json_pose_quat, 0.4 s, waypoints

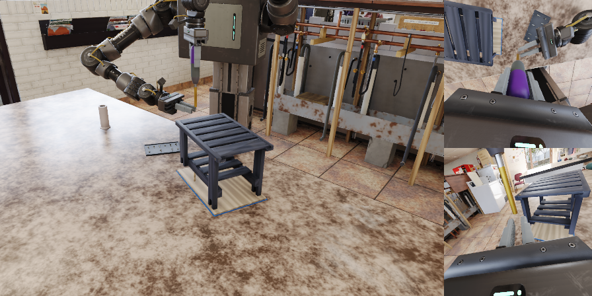R 365 -7 185, 17 98 -10, 99 -17 -2, 14. L 369 12 367, 0 -1 -100, -71 -71 0, 33. Base. Camera 1478 518 624, -85 -30 -44, -35 94 3
{"right": {"position": [0.365, -0.007, 0.185], "rotation": [0.436, -0.572, -0.474, -0.508], "gripper": 0.014}, "left": {"position": [0.369, 0.012, 0.367], "rotation": [0.004, 0.923, -0.384, 0.002], "gripper": 0.033}, "base": [0.000, 0.000, 0.000]}

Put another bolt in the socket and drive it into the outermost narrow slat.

{"right": {"position": [0.359, -0.059, 0.151], "rotation": [0.362, -0.722, -0.480, -0.343], "gripper": 0.010}, "left": {"position": [0.373, 0.021, 0.392], "rotation": [0.003, 0.923, -0.384, 0.003], "gripper": 0.000}}
